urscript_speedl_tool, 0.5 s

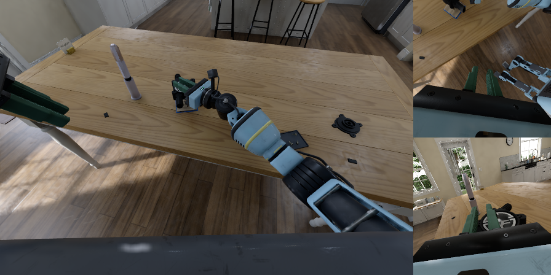R -101 347 503, -80 -3 60, 60 0 80, 20. L -261 198 194, 36 91 22, 52 0 -86, 20. Base. Head -1 54. Camera 1246, 0 81 59, 100 0 0

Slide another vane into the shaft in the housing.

speedl(in_tool([0.009, -0.006, -0.016, 0.17, -0.07, -0.15]), a=5) # right
rq_move(195) # right
speedl(in_tool([0.000, 0.000, 0.000, 0.00, 0.00, 0.00]), a=5) # left
rq_move(208) # left
set_base([0.000, 0.000, 0.000])
set_head([0.00, 0.00])
